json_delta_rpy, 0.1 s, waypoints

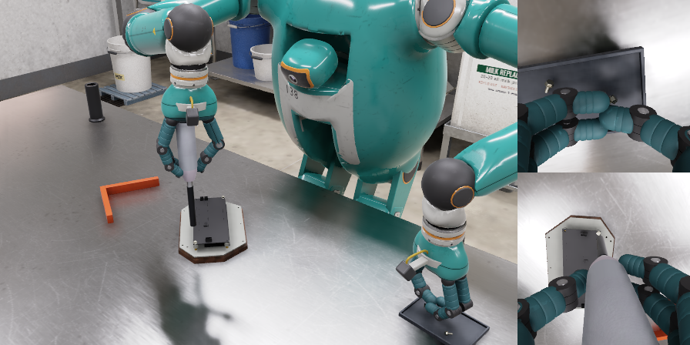R 499 7 189, 6 -3 -100, 82 -57 6, 18, tips 0 -17 143, 12 20 146, -12 16 145. L 363 414 18, -10 1 -100, -33 -94 2, 0, tips 0 5 128, 12 -4 130, -12 -4 130. Base. Camera 1029 642 608, -66 -59 -47, -66 75 -1

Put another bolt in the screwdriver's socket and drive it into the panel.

{"right": {"position": {"x": 0.1, "y": -0.7, "z": 0.0}, "rotation": {"roll": 0.9, "pitch": 0.2, "yaw": 0.0}, "grip": 0.03, "thumb": {"thumb_x": 0.0, "thumb_y": 26.0, "thumb_z": -13.9}, "index": {"index_x": 0.0, "index_y": -26.0, "index_z": -11.1}, "middle": {"middle_x": 0.0, "middle_y": -17.7, "middle_z": -7.1}}, "left": {"position": {"x": 0.5, "y": 0.4, "z": 8.8}, "thumb": {"thumb_x": 0.0, "thumb_y": -1.6, "thumb_z": -1.1}, "index": {"index_x": 0.0, "index_y": 1.8, "index_z": -1.2}, "middle": {"middle_x": 0.0, "middle_y": 1.8, "middle_z": -1.1}}, "base": {"forward": 0.0, "left": 0.1, "turn_left": 0.0}}
